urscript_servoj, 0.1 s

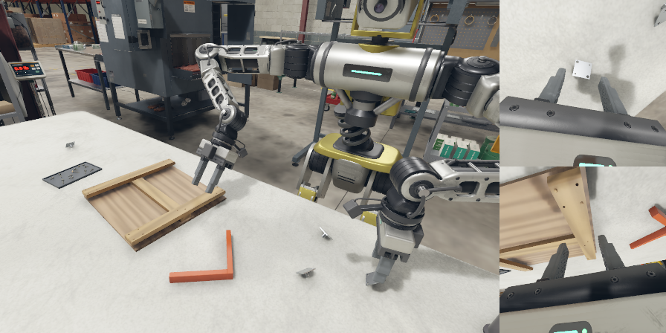R joints 86 73 -118 128 29 -58 -94, 417 -301 74, 58 -7 -81, 11 99 0, 50. L joints 69 46 -88 111 71 -83 -12, 392 171 54, 0 0 -100, -97 -23 0, 55. Torso joints 390. Base. Camera 861 148 481, -73 -48 -48, -57 82 4
servoj([1.5040, 1.2815, -2.0652, 2.2409, 0.5002, -1.0040, -1.6456]) # right
rq_move(140) # right
servoj([1.1976, 0.8031, -1.5283, 1.9319, 1.2472, -1.4514, -0.2008]) # left
rq_move(128) # left
set_torso([0.390])
set_base([0.000, 0.000, 0.0000])

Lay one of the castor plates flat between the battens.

servoj([1.1809, 0.7979, -1.5360, 1.9182, 1.2300, -1.4351, -0.2050]) # left
set_base([0.000, 0.000, 0.0003])
